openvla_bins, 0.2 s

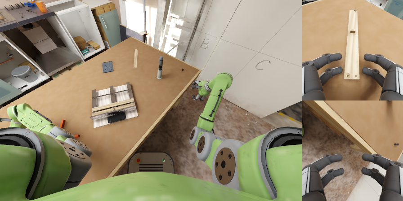R 321 -62 768, -14 14 98, 2 -99 15, 42, tips 18 -29 131, 18 29 131, -18 28 130, -18 -28 130. L -849 180 677, -70 48 54, -17 -84 52, 47, tips 18 32 131, 18 -31 131, -18 -31 131, -18 31 131. Base. Head 0 58. Camera 1449, 0 -53 -85

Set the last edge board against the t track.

128 128 128 128 128 128 85 128 128 128 128 128 128 128 128 128 128 128 128 127 129 130 128 128 128 95 128 128 128 128 128 128 128 128 128 128 128 128 128 128 128 128 128
